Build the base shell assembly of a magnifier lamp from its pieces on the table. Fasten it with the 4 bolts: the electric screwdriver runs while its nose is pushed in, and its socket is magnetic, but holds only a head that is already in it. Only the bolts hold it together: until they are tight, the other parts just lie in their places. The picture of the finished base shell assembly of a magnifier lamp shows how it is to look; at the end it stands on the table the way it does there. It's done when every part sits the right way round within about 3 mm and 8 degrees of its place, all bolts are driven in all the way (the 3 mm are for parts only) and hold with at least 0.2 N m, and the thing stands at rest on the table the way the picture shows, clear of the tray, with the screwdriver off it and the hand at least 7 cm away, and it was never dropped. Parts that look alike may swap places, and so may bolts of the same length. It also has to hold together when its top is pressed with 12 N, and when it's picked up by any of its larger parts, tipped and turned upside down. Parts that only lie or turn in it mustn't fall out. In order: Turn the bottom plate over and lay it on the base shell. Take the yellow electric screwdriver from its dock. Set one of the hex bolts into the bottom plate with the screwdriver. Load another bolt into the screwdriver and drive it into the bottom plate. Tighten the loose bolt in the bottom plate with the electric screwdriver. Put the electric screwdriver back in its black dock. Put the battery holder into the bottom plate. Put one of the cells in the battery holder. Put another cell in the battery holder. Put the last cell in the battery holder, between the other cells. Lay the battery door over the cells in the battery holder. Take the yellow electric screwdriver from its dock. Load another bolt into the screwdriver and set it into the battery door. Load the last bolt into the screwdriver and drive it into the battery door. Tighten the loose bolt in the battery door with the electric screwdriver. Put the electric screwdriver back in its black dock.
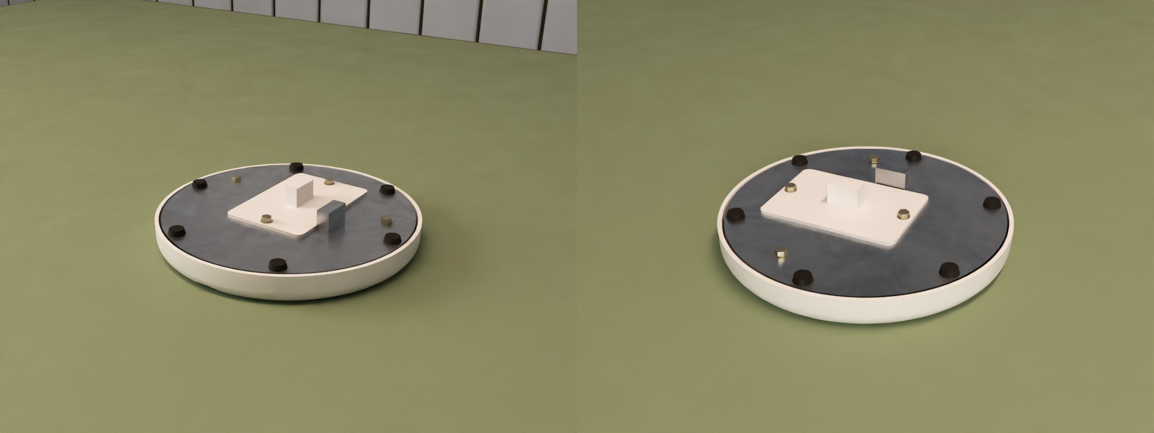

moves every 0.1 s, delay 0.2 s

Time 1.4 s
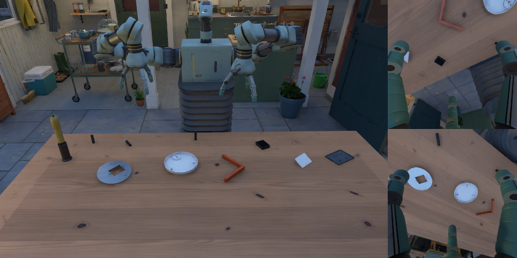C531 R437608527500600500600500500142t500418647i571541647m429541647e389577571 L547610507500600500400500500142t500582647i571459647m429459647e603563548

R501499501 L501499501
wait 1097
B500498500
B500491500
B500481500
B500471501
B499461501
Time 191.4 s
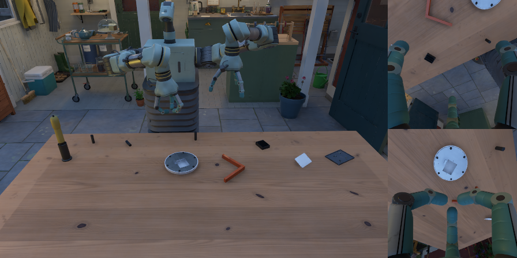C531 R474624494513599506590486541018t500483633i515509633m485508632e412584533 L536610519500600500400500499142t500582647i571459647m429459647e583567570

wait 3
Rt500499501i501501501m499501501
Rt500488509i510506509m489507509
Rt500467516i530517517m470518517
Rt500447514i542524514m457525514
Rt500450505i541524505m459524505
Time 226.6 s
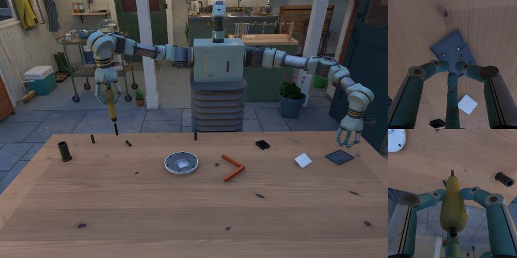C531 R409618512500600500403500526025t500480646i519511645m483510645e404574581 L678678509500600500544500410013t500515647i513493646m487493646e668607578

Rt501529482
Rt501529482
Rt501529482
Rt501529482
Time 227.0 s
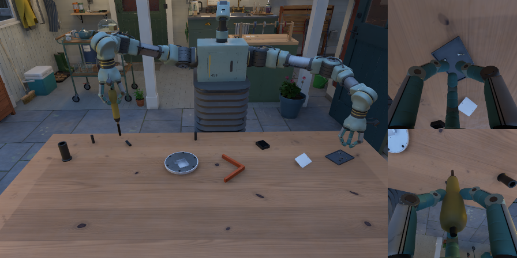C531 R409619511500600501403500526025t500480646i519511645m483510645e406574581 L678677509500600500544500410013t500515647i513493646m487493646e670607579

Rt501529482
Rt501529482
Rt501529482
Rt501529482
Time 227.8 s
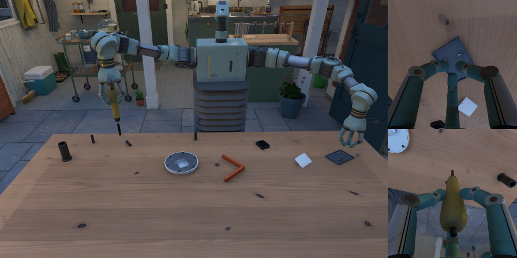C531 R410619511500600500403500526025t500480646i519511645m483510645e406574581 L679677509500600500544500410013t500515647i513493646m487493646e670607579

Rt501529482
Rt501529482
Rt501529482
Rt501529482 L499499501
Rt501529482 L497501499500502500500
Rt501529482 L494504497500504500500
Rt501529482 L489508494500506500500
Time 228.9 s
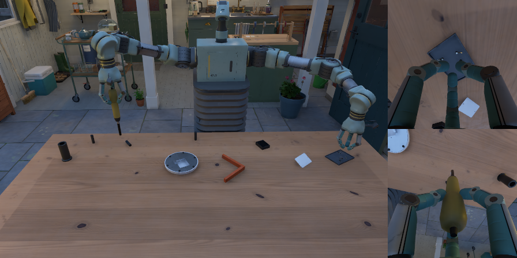C531 R410618511500600500403500526025t500480646i519511645m483510646e406574581 L676680507500600500539500408013t500515647i513493646m487493646e669608577

Rt501529482 L490507495500506500500
Rt501529482
Rt501529482
Rt501529482
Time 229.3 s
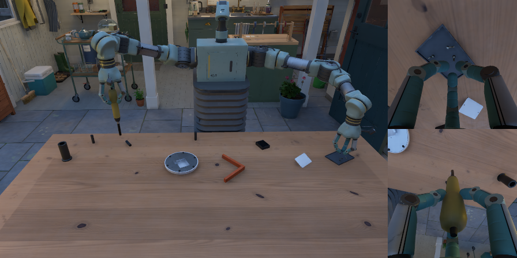C531 R410619511500600500403500526025t500480646i519511645m483510646e406574581 L672684504500600501531500405013t500515647i513493646m487493646e666610573

Rt501529482
Rt501529482
Rt501529482
Rt501529482
Rt501529482
Rt501529482i466477472
Rt501529482
Rt501529482
Rt501529482
Rt501529482
Rt501529482
Rt501529482
Rt501529481
Rt501529481
Rt501529482
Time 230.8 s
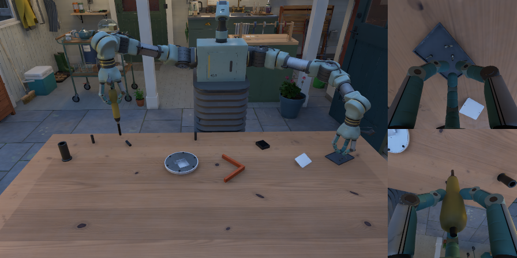C531 R410619511500600500403500526025t500480646i519511645m483510645e406574581 L671684504500600500529500404013t500515647i513493646m487493646e666610573

Rt501529482
Rt501529482
Rt501529482
Rt501529483
Rt501529483
Rt501529482
Rt501529482
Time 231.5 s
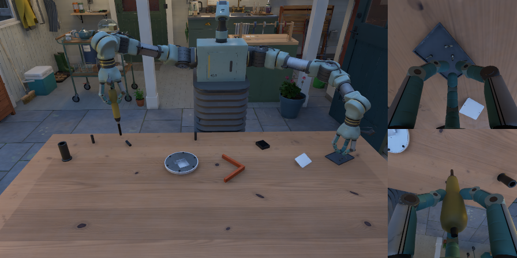C531 R410619511500600500403500526025t500480645i519511645m483510645e406574581 L671684504500600500529500404013t500515647i513493646m487493646e666610573

Rt501529482
Rt501529482
Rt501529482
Rt501529482
Rt501529482
Rt501529482
Rt501529482
Rt501529482
Rt501529482
Rt501529482
Rt501529482
Rt501529482
Rt501529482 L500499501
Rt501529482m532480476 L500503501
Rt501529482 L500507501
Rt501529482 L499513501t500495498i494503497m506503497
Rt501529482 L499515501t500489495i487507493m513507493
Rt501529482 L499515501t500485492i481511488m519511488
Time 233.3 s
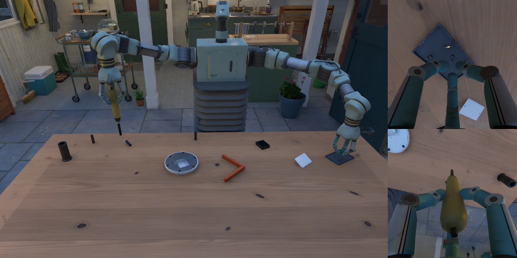C531 R410618511500600500403500526025t500480645i519511645m483510646e406574581 L671685504500600500529500404013t500515647i513493646m487493646e666611572

Rt501529482 L500512501t500488494
Rt501529482 L500509502t500505503i505497504m495497504
Rt501529482 L500506502
Rt501529482 L500503502
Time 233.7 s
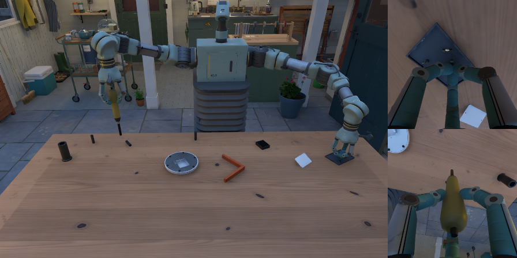C531 R410619511500600500403500526025t500480645i519511645m483510646e406574581 L671690504500600501529500404000t500508644i506497643m494497643e665613572

Rt501529483 Li503498501m497498501
Rt501529483 L500501502t500502501
Rt501529482 Li501499501m499499501
Rt501529482 Lt500495498i492504496m508504496
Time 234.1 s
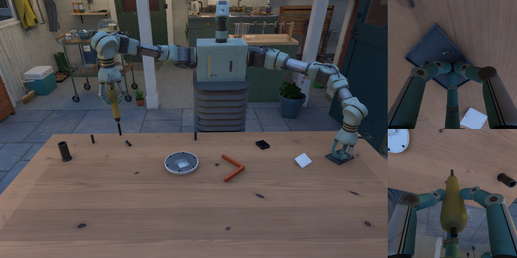C531 R410618512500600500403500526025t500480645i519511645m483510646e406574581 L671692504500600500529500404006t500511646i510495646m490495646e665614572

Rt501529482 Lt500487493i483510489m517510489
Rt501529482 Lt500481489i476513482m523513482
Rt501529482 Lt500486491i481511486m519510486
Rt501529482 Lt500479485i473514476m528516475
Rt501529482 L500499501t500477483i470515472m530517471
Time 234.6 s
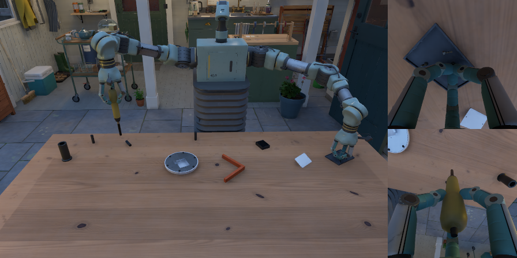C531 R410619511500600500403500526025t500480645i519511645m483510646e406574580 L671692504500600500529500404000t500506644i505499643m494497644e665614572

Rt501529482
Rt501529482
Rt501529482 L500498501
Rt501529482 L500496501
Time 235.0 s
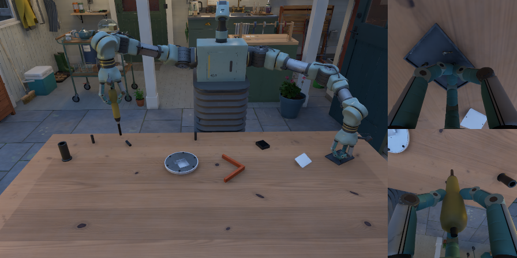C531 R410618511500600500403500526025t500480645i519511645m483510646e406574581 L671692504500600500529500404000t500505643i505499643m495496643e665614572

Rt501529482 L500491501
Rt501529482 L500484501
Rt501529482 L500479502
Rt501529482 L500478502
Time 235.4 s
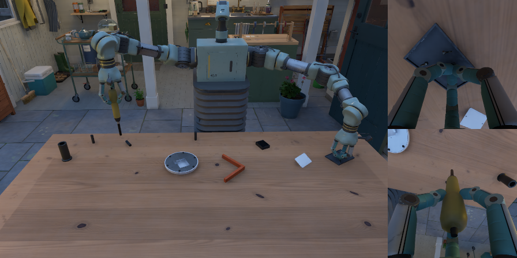C531 R410619511500600500403500526025t500480645i519511645m483510646e406574581 L671692504500600500529500404000t500505643i505499643m495496643e665614572

Rt501529482 L500483502
Rt501529482
Rt501529482
Rt501529482
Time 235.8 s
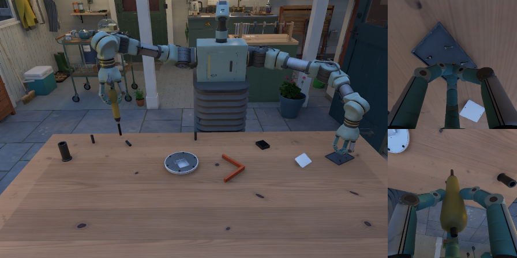C531 R410618511500600500403500526025t500480645i519511645m483510646e406574581 L671685504500600500529500404000t500505643i505499643m495496643e666611573

Rt501529482
Rt501529482
Rt501529482
Rt501529482
Rt501529482
Rt501529482
Rt501529482
Rt501529482
Rt501529482
Rt501529482
Rt501529482i465478471
Rt501529482
Rt501529482
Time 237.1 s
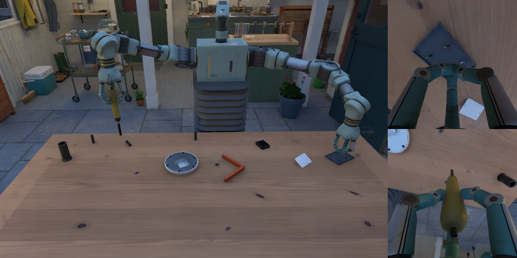C531 R410618511500600500403500526025t500480645i519511645m483510646e406574581 L671685504500600500529500404000t500505643i505499643m495496643e666610573

Rt501529482i466477472m532481476 L500497501
Rt501529482 L500494501
Rt501529482 L500490501
Rt501529482 L500485501
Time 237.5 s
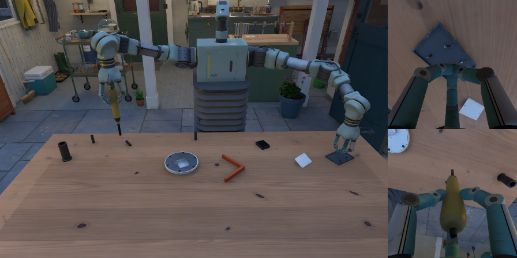C531 R410619511500600500403500526025t500480645i518511645m482510646e406574581 L671685504500600500529500404000t500505643i505499643m495496643e666610573

Rt501529483 L501482501
Rt501529483 L501483502
Rt501529482 L501486502
Rt501529482 L500491502
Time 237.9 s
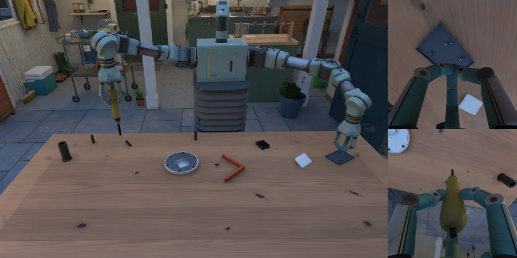C531 R410619511500600500403500526025t500480645i518511645m482510646e406574581 L671680504500600500529500404000t500505643i505499643m495496643e667609573

Rt501529482 L500495501
Rt501529482
Rt501529482
Rt501529483
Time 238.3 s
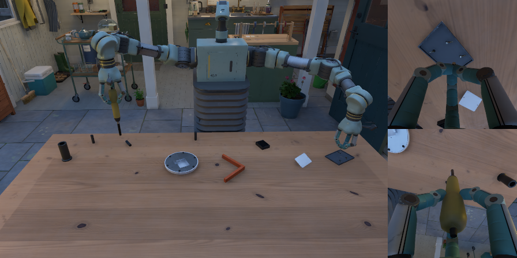C531 R410618511500600500403500526025t500480645i518511645m482510646e406574581 L671678504500600500529500404000t500505643i505499643m495496643e667607574

Rt501529483
Rt501529482
Rt501529482 B500496500
Rt501529482 B500485500
Rt501529482 B500469500
Rt501529483 B500454500
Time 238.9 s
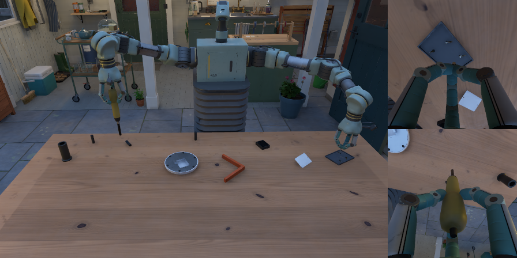C531 R410618511500600500403499526025t500480645i518511645m482510646e405574581 L671678504500600500529500404000t500505643i505499643m495496643e667607573

Rt501529483 B501444499
Rt501529482m533482476 B501440499
Rt501529482i466476472 B501444499
Rt501529482 B500453500
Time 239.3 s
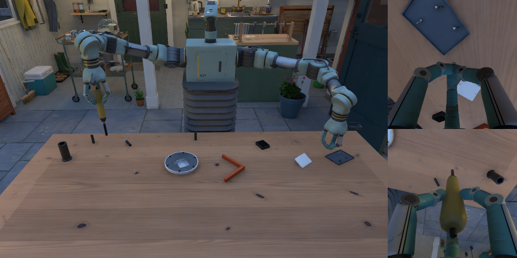C531 R390619512500600500403500526025t500480645i518511645m482510646e389574581 L651677503500600500529500404000t500505643i505499643m495496643e651607573

Rt501529482i466477472m532481476 B500467500
Rt501529483i466477473 B500484500
Rt501529483 L505501502499500501500
Rt501529482i466477472 L504501501
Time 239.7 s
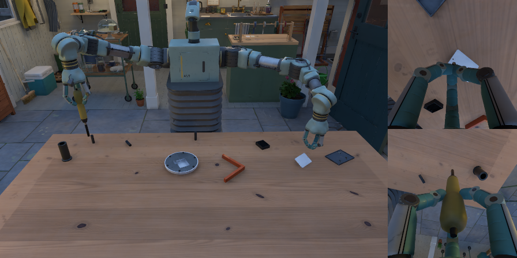C531 R372619511500600500403500526025t500480645i519511645m483510645e370574580 L633677503501600500529500404000t500505643i505499643m495496643e631607573

Rt501529482
Rt501529482
Rt501529483
Rt501529483
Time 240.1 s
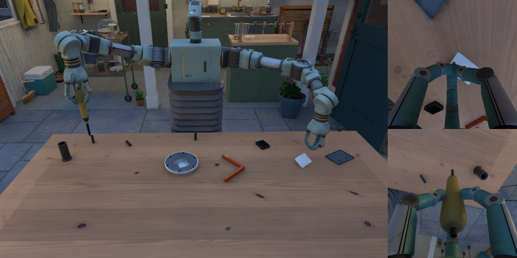C531 R375618511499600500403499526025t500480645i519511645m483510645e369574580 L635678503500600500529500404000t500505643i505499643m495496643e631607573

Rt501529482
Rt501529482
Rt501529482
Rt501529483
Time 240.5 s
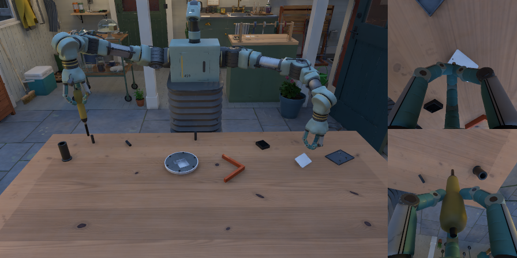C531 R373619511500600500403500526025t500480645i519511645m483510645e369574581 L634677503500600500529500404000t500505643i505499643m495496643e630607573

Rt501529483
Rt501529482
Rt501529482
Rt501529482
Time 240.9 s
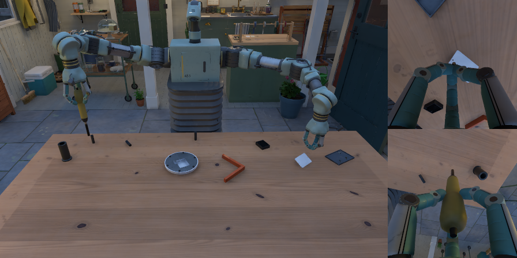C531 R374618511500600500403500526025t500480645i519511645m483510645e369574580 L634678503500600500529500404000t500505643i505499643m495496643e631607573

Rt501529483
Rt501529483i466478472
Rt501529482
Rt501529482
Rt501529482
Rt501529482
Rt501529482
Rt501529482
Rt501529482
Rt501529482
Rt501529482
Rt501529482
Rt501529482
Rt501529482
Rt501529482
Rt501529482
Rt501529482
Rt501529482
Rt501529482m532480476
Rt501529482
Rt501529482
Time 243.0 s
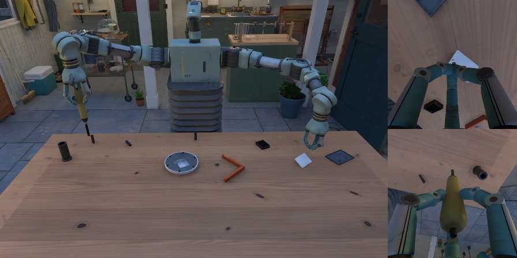C531 R374619511500600500403500526025t500480645i519511645m483510645e369574580 L634678503500600500529500404000t500505643i505499643m495496643e630607573

Rt501529483i466477472m532481476
Rt501529483
R503498502t501529483 L500498501
R508498503t501529482 L500495501
R519498504t501529482 L499491502
R534499507t501529482 L496485502499502501500
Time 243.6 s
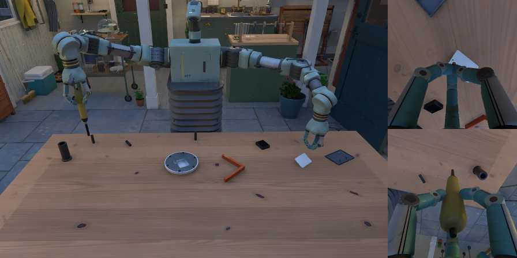C531 R374619511500600500403500526025t500480645i519511645m483510646e369574580 L634678503500600500529500404000t500505643i505499643m495496643e631607573

R549499509t501529482 L491482503499506503500
R561498510t501529482 L481482505498512505500
R568497510t501529482 L469486508496518508500
R571497511t501529482 L457492511494525511500
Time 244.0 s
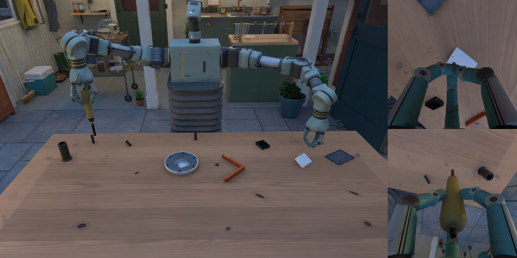C531 R383619513500600500403500526025t500480645i519511645m483510645e369574581 L633674503499600499527499404000t500505643i505499643m495496643e631605574

R573498511t501529482 L448497514491530514500
R574499511t501529482 L441500516489534515500
R574501510t501529482 L438501518487535515500
R573500510t501529482 L438502518485535514500i471515473
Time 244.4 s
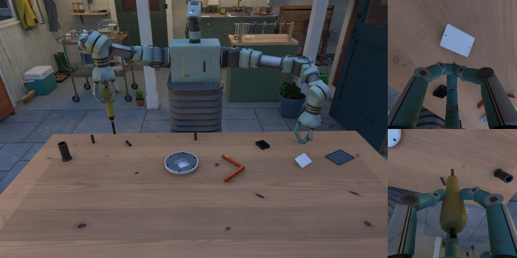C531 R406619516499600500403499526025t500480645i519511645m483510645e372573576 L621671506488599495502495400000t500505643i505499643m495496643e634605579

R572500509t501529482 L439503516484535514500
R572499510t501529482 L440504515482534513500
R573499510t501529482 L440505515481533513500m529518472
R574500511t501529482 L438504516479532512500
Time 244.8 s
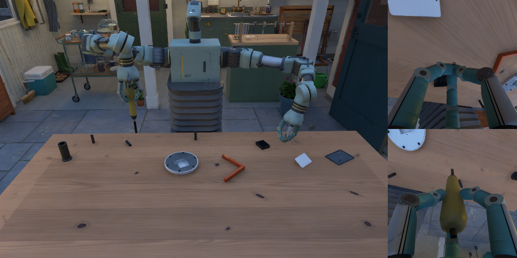C531 R430620519499600500403499526025t500480645i519511645m483510645e380572566 L600672511469594488465477409000t500505643i505500643m495496643e637608586

R574500511t501529482 L437503517477531512500
R575500512t501529482 L438502517475530511500
R574499512t501529482 L440502516474529511500e499512501
R574498512t501529482 L440503515472528510500
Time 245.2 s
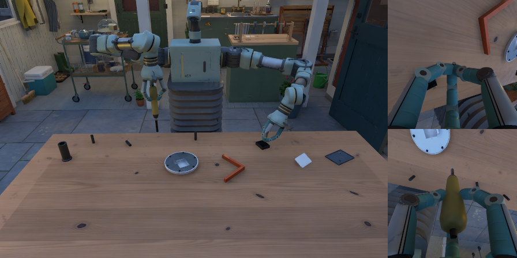C531 R455620522499600501403499526025t500480645i519511645m483510645e394570554 L579673515451585483440453436000t500505643i505500643m495496643e638612588

R571498511t501529482 L439503514471527510500
R565498510t501529482 L438504515470526509500
R554499508t501529482 L438503516469524509500
R539499506t501529482 L438503516468522508500
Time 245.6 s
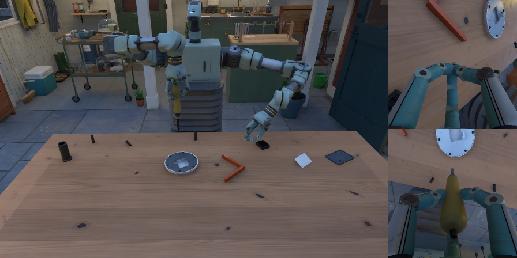C531 R480620525499600501403499526024t500480645i519511645m483509645e413569544 L558674520435573477431431476000t500505643i505500643m495496643e638616589

R524498505t501529482 L437503517467521508500
R511497503t501529482 L436503517466520508500e484529483
Rt501529482 L437503517465518507500
Rt501529483 L439503515466516507500
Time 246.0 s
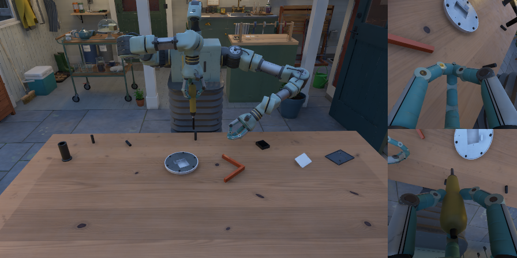C531 R496621527500600501403499526024t500480645i518511645m483509645e427569540 L538675524422557473438425521000t500505643i505500643m495496643e634624585

Rt501529483 L442502512470513506500
Rt501529482 L447502507476509505500
Rt501529482m532482477 L453500502483506503500
Rt501529482 L460499497
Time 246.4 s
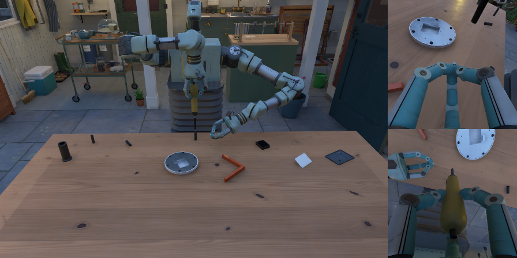C531 R497621527500600501403500526024t500480645i518511645m483509645e429568539 L517676529413539471452436560000t500505643i505500643m495496643e628635580

Rt501529483 L469498495
Rt501529483 L478499495499500500500
Rt501529482 L486499497
Rt501529482 L493499499
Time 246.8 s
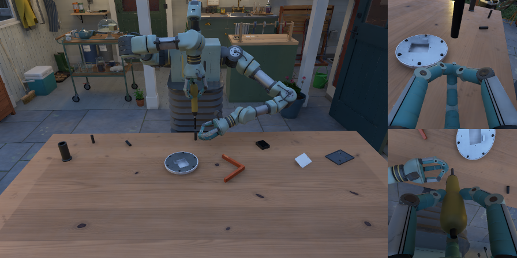C531 R497621528500600501403500526024t500480645i519511645m483510645e429568539 L503677529410532471457445571000t500505643i505500643m495496643e619648576

Rt501529482
Rt501529482
Rt501529482
Rt501529482m531482477
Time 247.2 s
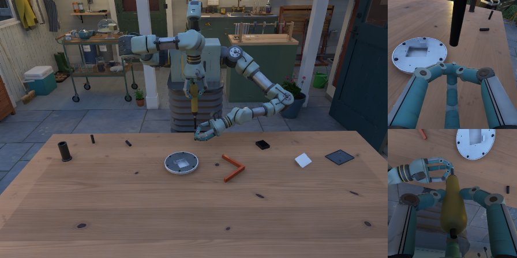C531 R497621528500600501403500526024t500480645i519511645m483510645e429568539 L500677527410532470457445571000t500505643i505500643m495496643e616651575

Rt501529482
Rt501529482
Rt501529482
Rt501529482
Rt501529482
Rt501529482
Rt501529482
Rt501529482
Rt501529482
Rt501529482
Rt501529482
Rt501529482
Rt501529482
Rt501529482
Rt501529482
Rt501529482
Rt501529482
Rt501529482
Rt501529482
Rt501529482
Rt501529482
Rt501529482
Rt501529482
Rt501529482
Rt501529482
Rt501529482
Rt501529482
Rt501529482
Rt501529482
Rt501529482
Rt501529482
Rt501529482
Rt502529482
Rt502529482
Rt502529482
Rt502529482
Rt502529482
Rt502529482
Rt502529482m530481477
Rt502529482
Rt502529482
Rt502529482
Rt502529482
Rt502529482
Rt502529482
Rt502529482
Rt502529482
Rt502529482m531482477
Rt502529482
Rt502529482
Rt502529482
R499500502t502529482i465477471
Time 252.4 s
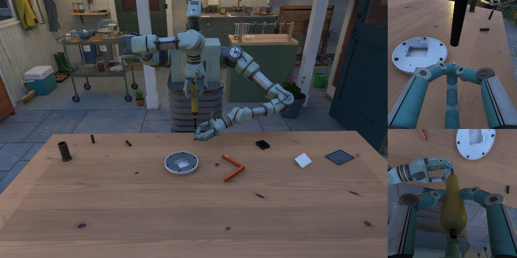C531 R497621527500600501403500526024t500480645i519511645m483509645e429568539 L500677527410532470457445571000t500505643i505500643m495496643e616651575

R498504502t502529482
R498508503t502529482
R497511503t502529482
R497513504t502529482
R497514503t502529482
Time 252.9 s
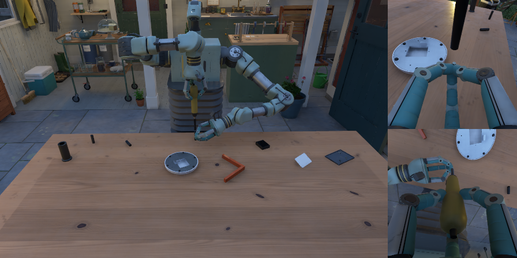C531 R497623528500600501403500526024t500480645i519511645m483509645e428569539 L500677527410532470457445571000t500505643i505500643m495496643e616651575

R498514503t502529482
R498512503t502529482
R498508502t502529482m530482478
R499503502t502529482
